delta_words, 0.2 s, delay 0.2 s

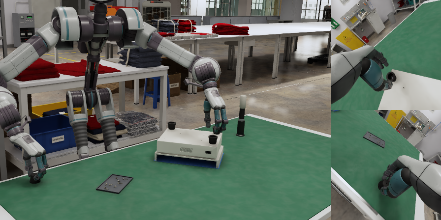R -499 681 1499, 0 100 0, 85 0 -52, 24, tips 21 33 153, 34 78 155, 8 79 154. L 228 534 1725, 0 100 0, -48 0 88, 56, tips 21 -20 153, 34 -96 155, 9 -96 155. Base. Camera 715, 1 26 97, 100 -3 0

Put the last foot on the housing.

R right 5 up 29 away 3 ccw 1 tipright 2 close 15t501514496i499493498m500493497 L left 34 up 3 near 2 tipnear 1 ccw 1 tipleft 8 open 1t500500500i500500500m500500500 B500500500
